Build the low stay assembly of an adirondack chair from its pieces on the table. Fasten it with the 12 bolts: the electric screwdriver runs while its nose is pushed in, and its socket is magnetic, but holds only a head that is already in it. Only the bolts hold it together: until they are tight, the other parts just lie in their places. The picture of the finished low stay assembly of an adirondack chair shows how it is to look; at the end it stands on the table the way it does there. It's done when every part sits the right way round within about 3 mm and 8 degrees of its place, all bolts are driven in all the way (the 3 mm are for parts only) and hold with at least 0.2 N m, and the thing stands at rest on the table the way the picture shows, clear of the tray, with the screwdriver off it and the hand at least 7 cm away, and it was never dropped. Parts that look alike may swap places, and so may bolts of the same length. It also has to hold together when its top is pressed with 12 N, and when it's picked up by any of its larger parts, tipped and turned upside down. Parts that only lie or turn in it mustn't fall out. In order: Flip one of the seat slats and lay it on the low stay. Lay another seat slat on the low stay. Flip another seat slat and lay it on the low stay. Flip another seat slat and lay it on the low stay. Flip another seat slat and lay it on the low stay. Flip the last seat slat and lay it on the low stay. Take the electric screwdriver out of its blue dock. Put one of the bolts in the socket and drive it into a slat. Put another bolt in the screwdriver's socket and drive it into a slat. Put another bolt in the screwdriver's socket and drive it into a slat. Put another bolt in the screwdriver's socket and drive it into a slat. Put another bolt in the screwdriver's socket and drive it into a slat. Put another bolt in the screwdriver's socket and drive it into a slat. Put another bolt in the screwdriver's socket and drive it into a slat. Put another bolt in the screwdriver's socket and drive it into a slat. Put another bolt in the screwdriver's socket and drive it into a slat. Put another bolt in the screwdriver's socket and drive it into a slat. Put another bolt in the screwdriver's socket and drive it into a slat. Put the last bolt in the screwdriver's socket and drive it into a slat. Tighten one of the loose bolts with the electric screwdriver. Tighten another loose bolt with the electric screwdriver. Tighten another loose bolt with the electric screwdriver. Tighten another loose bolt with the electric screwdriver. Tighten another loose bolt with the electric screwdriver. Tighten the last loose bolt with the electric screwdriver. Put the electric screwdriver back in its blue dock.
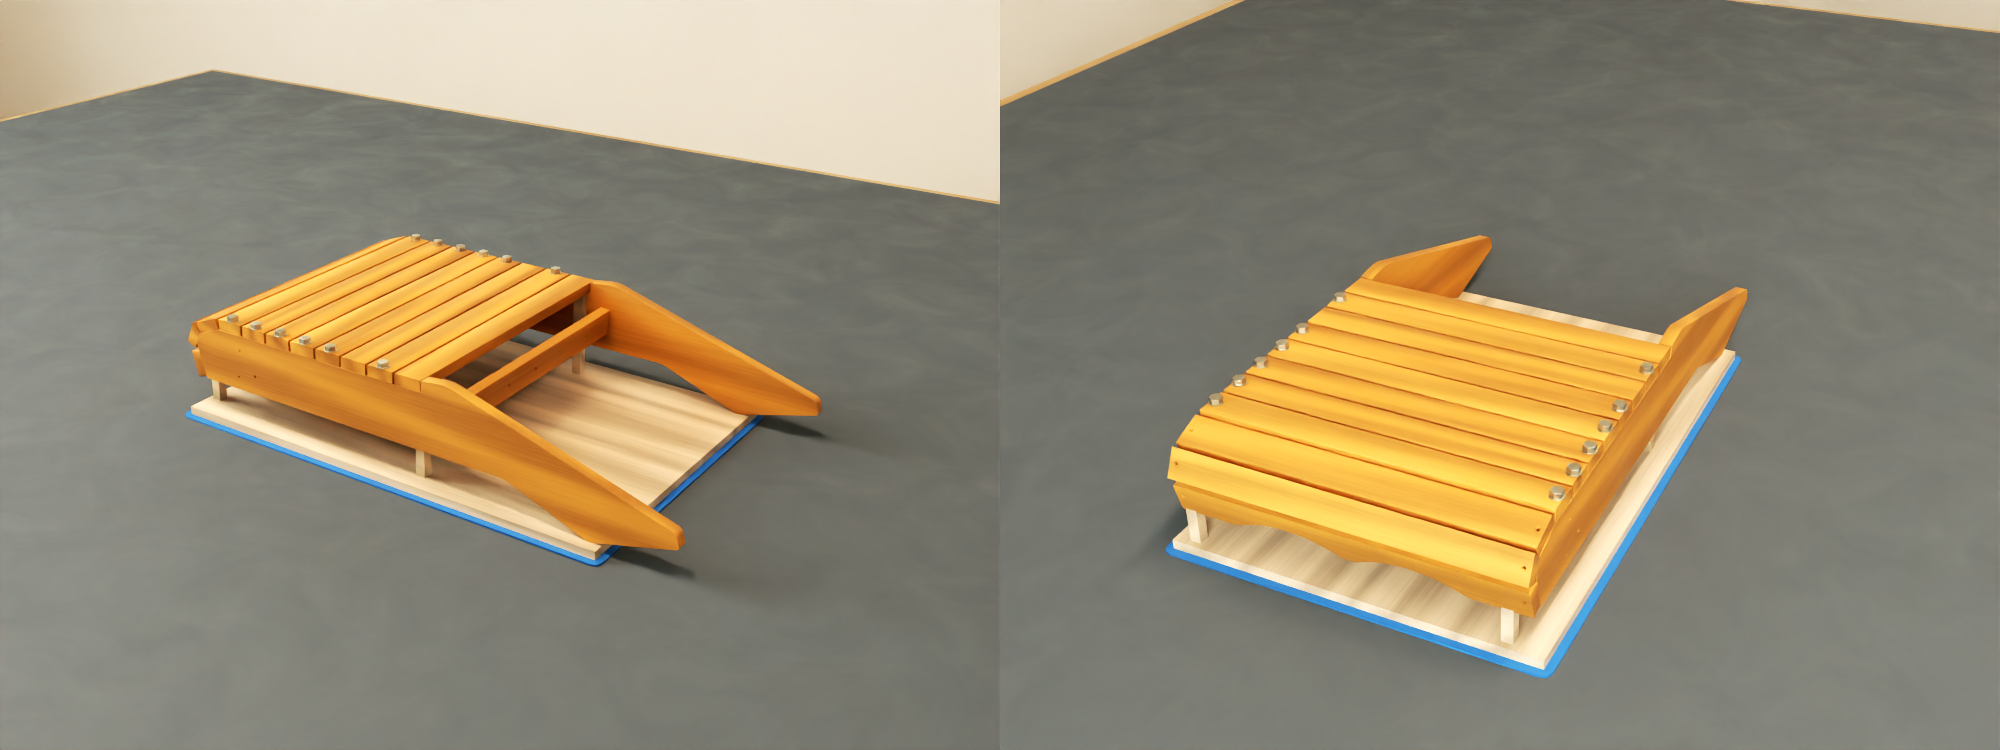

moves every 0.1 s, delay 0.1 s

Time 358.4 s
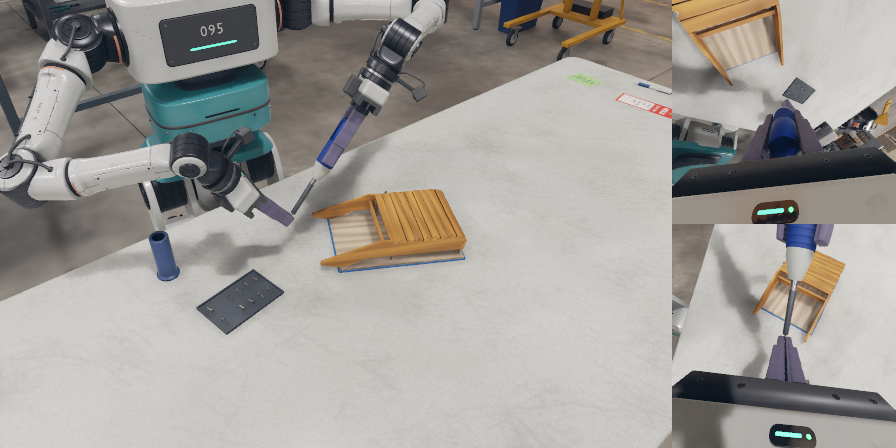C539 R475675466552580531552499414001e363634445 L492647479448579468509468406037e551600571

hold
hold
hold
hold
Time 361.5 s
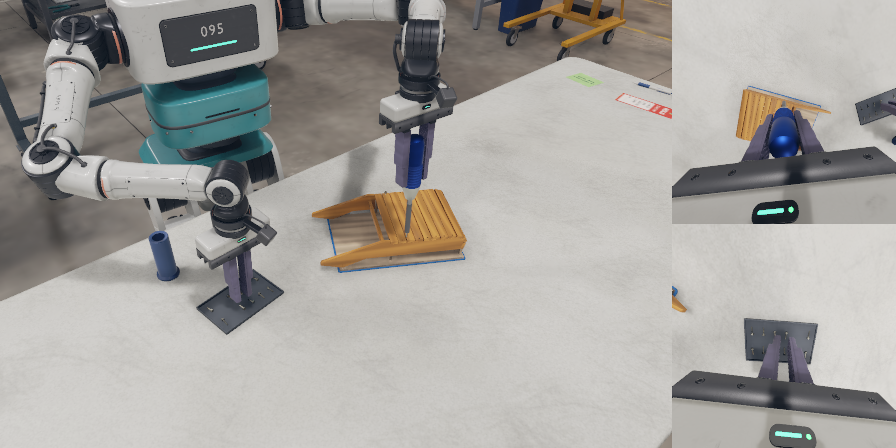C539 R451694432494600504428498431014e380626442 L536648464502600498415501447037e540589538

hold
hold
R500499501500500500505
hold
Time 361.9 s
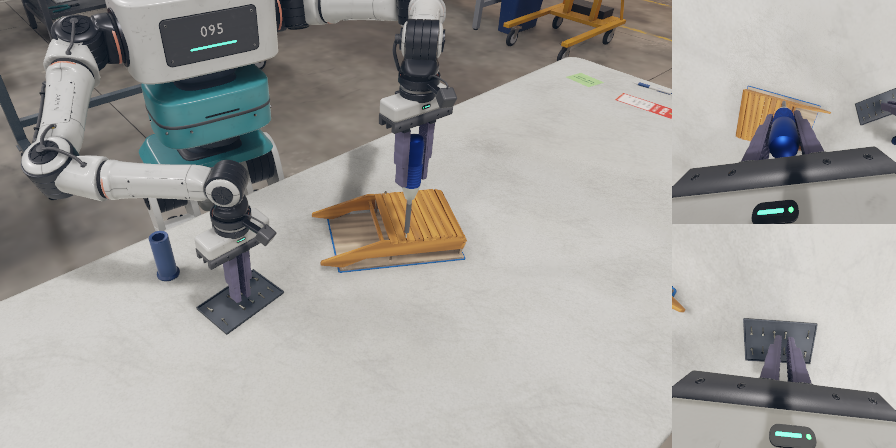C539 R451694431494600504428499431010e380626442 L536648464502600498415501447037e540589538

R500500500
hold
hold
hold
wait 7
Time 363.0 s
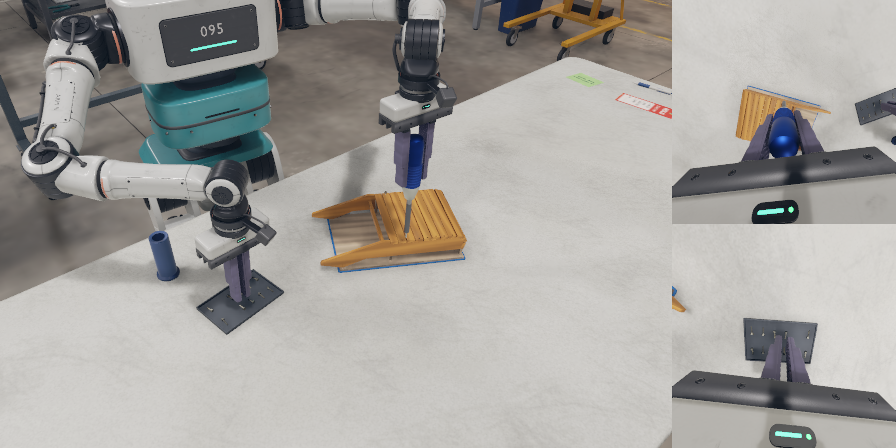C539 R451694432494600504428499431009e380626442 L536648464502600498415501447037e540589538

hold
hold
hold
hold
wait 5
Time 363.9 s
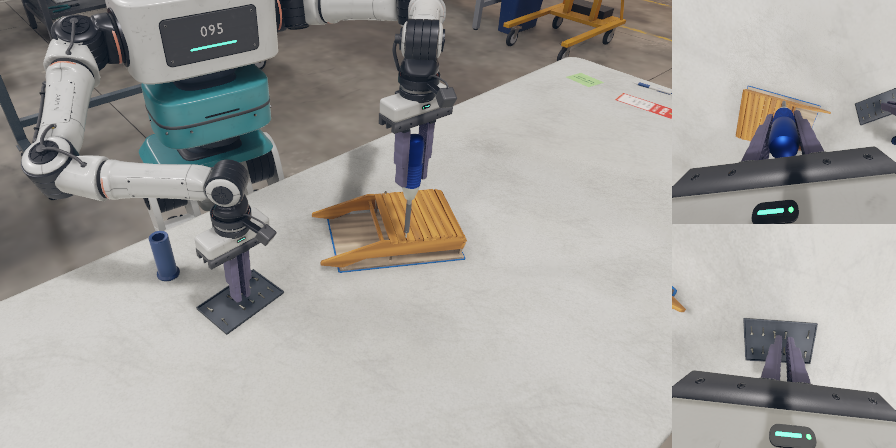C539 R451694432494600504428498431009e380626442 L536648464502600498415501447037e540589538

hold
hold
hold
hold
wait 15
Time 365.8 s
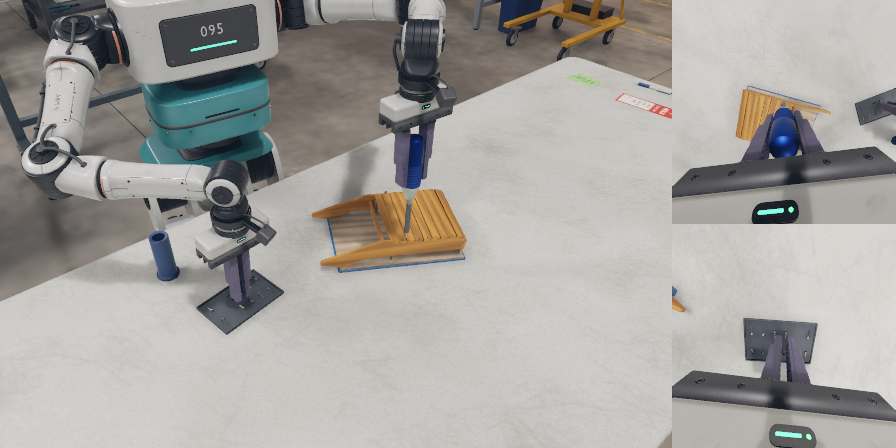C539 R451694432494600504428498431009e380626442 L536648464502600498415501447037e540589538

hold
R498505501 L499499501
R496512501500499500500 L496501502
R495515501 L495503503
R497512501 L496504504
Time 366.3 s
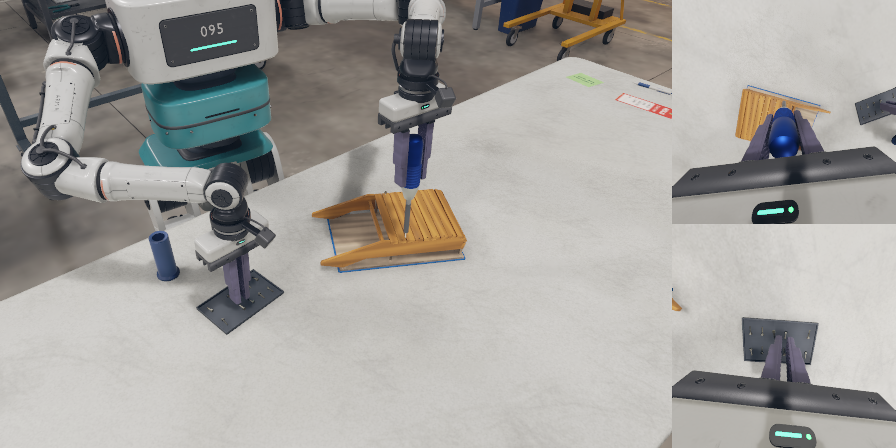C539 R450697432494600504428498430009e379627442 L535648464502600498415501447037e541589539

R498508501 L497504503
R499505500 L499503502
R500504500 L500502501
R500503500 L500502500
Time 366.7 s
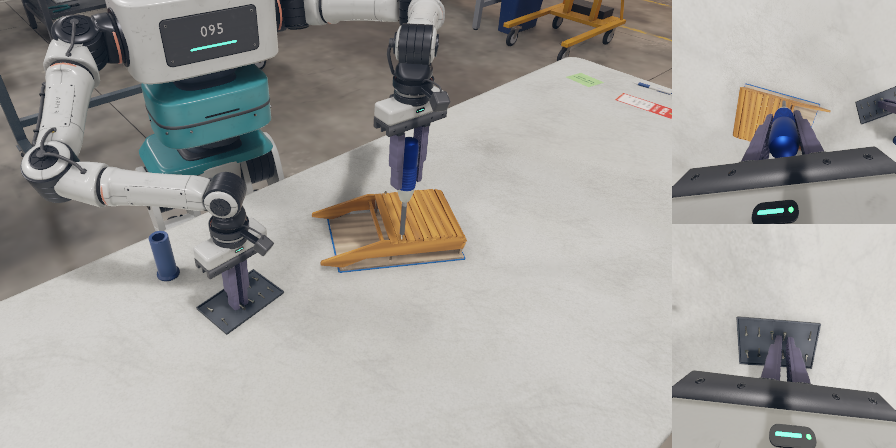C539 R449701432494600504428499430009e379629443 L534651465502600498415501447037e541590540

L499501500
R500501500
hold
hold
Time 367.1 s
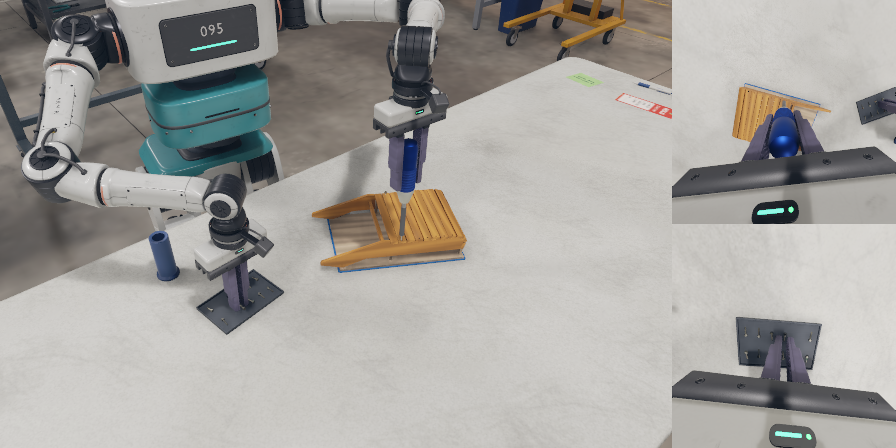C539 R449701432494600504428499430009e379629443 L533651465503600498415501447037e541590540

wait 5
R500501500500500500491
L501499500
L502498500
hold
L500499500500500499500
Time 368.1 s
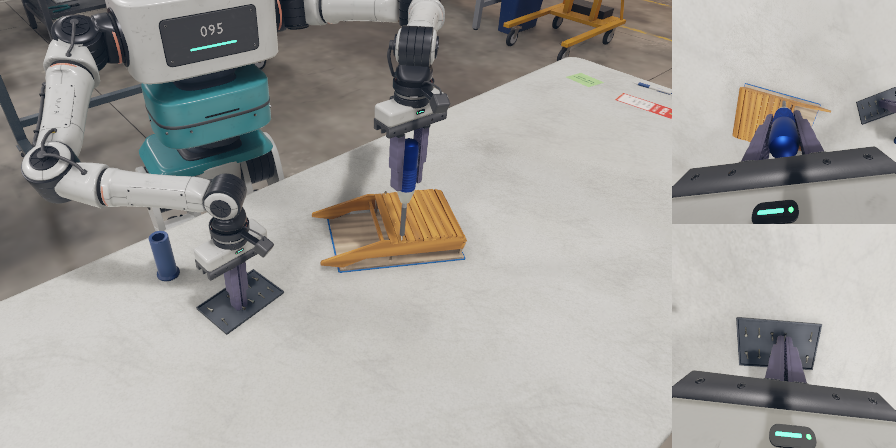C539 R449701432494600504428499430002e379629443 L534651466502600498415501447037e541590540

hold
L499499499
hold
hold
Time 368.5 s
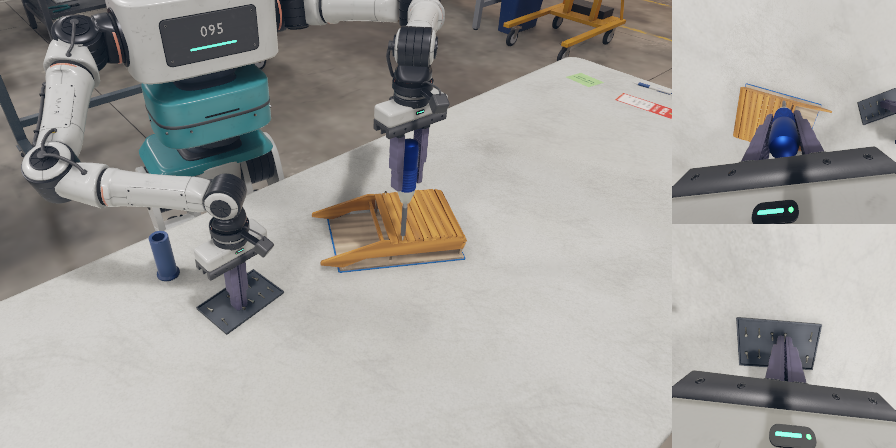C539 R449701432494600504428499430002e379629443 L534651465503600498415502447037e541590540

L499499500
hold
hold
hold
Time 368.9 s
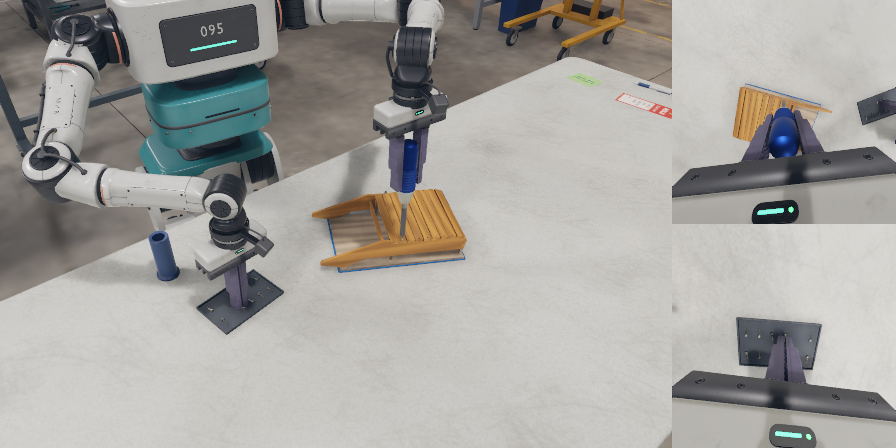C539 R449701432494600504428499430002e378629443 L534652465503600498415502447037e541590539

L500498500
hold
hold
hold
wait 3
